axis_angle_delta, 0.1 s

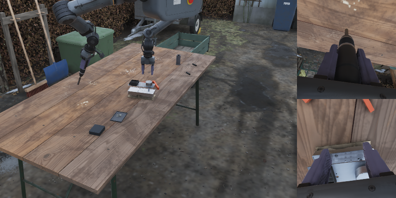R 326 -91 152, -5 6 -100, -76 -65 0, 59. L 405 372 295, 37 21 -91, -50 86 0, 33. Base. Camera -1179 1071 975, 69 -54 -48, -61 -79 0

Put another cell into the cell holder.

right position: -0.4 -4.7 -0.4; rotation: 0.69 0.56 0.46 2.0; gripper: 5.8
left position: 0.0 0.0 0.1; gripper: 0.0
base: 0.0 0.0 0.0
